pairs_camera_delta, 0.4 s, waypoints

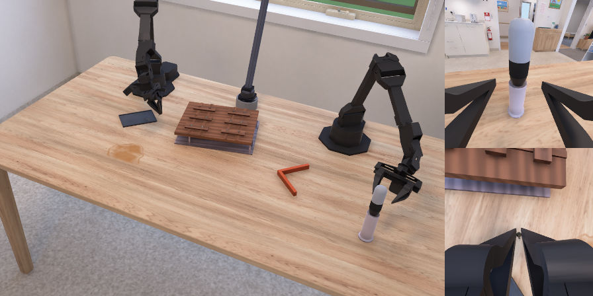R -260 -150 1884, 27 88 38, -10 42 -90, 6. L 505 151 1430, -64 64 -43, -75 -41 51, 62. Camera 1085, 4 -81 -59

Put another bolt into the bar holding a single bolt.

R: position x=+101 y=-12 z=-14 rotation rx=+1.3 ry=+23.0 rz=-10.6 grip=-6 | L: position x=+0 y=+0 z=+0
